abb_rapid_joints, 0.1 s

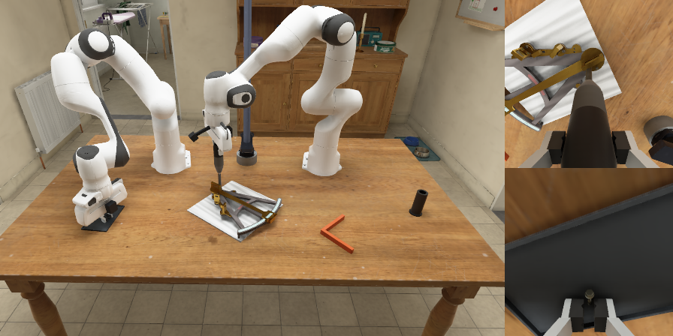R joints -76 35 42 143 -68 24 -37, 451 -513 15, 0 0 -100, -90 43 0, 8. L joints -3 6 66 132 -9 44 4, 297 -102 229, 2 -2 -100, -91 -42 -1, 37. Camera 1387 28 822, -85 0 -53, -1 100 1
T_ROB_R: MoveAbsJ [-75.7,34.8,42.4,143.0,-67.9,24.3,-37.3], vmax, fine, tool0;
T_ROB_R: g_MoveTo 8.2;
T_ROB_L: MoveAbsJ [-2.7,6.2,65.9,132.1,-8.7,44.3,4.1], vmax, fine, tool0;
T_ROB_L: g_MoveTo 37.5;

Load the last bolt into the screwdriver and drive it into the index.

T_ROB_R: MoveAbsJ [-75.6,35.0,42.2,142.9,-68.1,24.3,-37.2], vmax, fine, tool0;
T_ROB_R: g_MoveTo 9.1;
T_ROB_L: MoveAbsJ [-2.5,6.6,65.7,132.7,-9.3,43.5,4.4], vmax, fine, tool0;
T_ROB_L: g_MoveTo 27.5;
